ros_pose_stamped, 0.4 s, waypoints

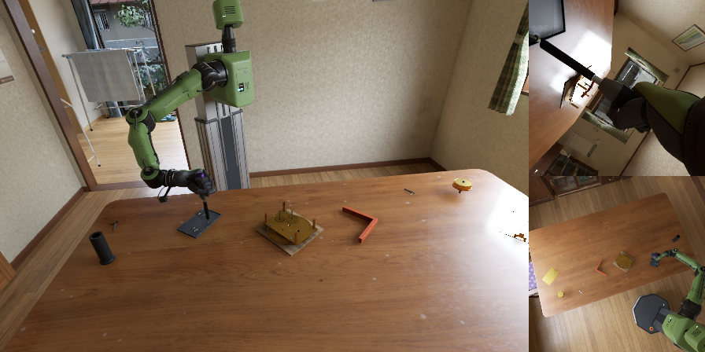R 487 -478 939, 100 2 -5, -2 100 -4, 0, tips 35 65 102, 20 37 68, 5 36 68, -9 33 62. Base. Camera 1184 -869 1440, -64 58 -51, 70 71 -6
pose: {position: {x: 0.4867, y: -0.4777, z: 0.9393}, orientation: {x: -0.020, y: 0.726, z: -0.006, w: 0.688}}
gripper: {position: 0.0000}
thumb: {thumb_x: 0.0351, thumb_y: 0.0653, thumb_z: 0.1017}
index: {index_x: 0.0199, index_y: 0.0375, index_z: 0.0684}
middle: {middle_x: 0.0052, middle_y: 0.0363, middle_z: 0.0680}
ring: {ring_x: -0.0094, ring_y: 0.0334, ring_z: 0.0619}
base: {forward: 0.0000, left: 0.0000, turn_left: 0.000}

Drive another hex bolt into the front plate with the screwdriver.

pose: {position: {x: 0.4760, y: -0.4751, z: 0.9240}, orientation: {x: -0.022, y: 0.726, z: -0.004, w: 0.687}}
thumb: {thumb_x: 0.0341, thumb_y: 0.0690, thumb_z: 0.0995}
index: {index_x: 0.0214, index_y: 0.0455, index_z: 0.0555}
middle: {middle_x: 0.0051, middle_y: 0.0434, middle_z: 0.0580}
ring: {ring_x: -0.0102, ring_y: 0.0435, ring_z: 0.0530}
